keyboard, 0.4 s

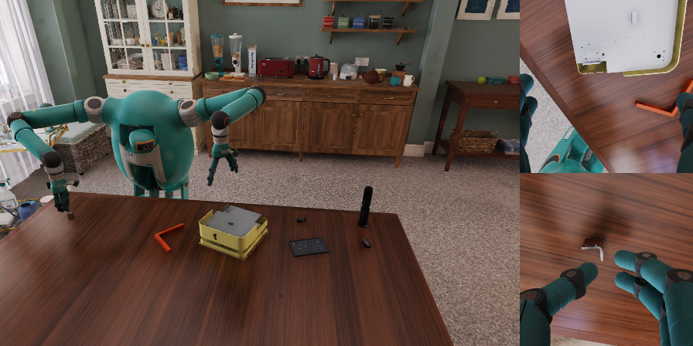R -865 845 1300, 0 100 0, 19 0 -98, 15, tips 0 -17 146, 12 16 147, -12 15 147. L -147 650 1245, 0 100 0, -59 0 -81, 126, tips 0 75 145, 12 -74 147, -12 -74 147. Base. Camera 922, 0 46 89, 100 -1 0

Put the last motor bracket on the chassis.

R> f26
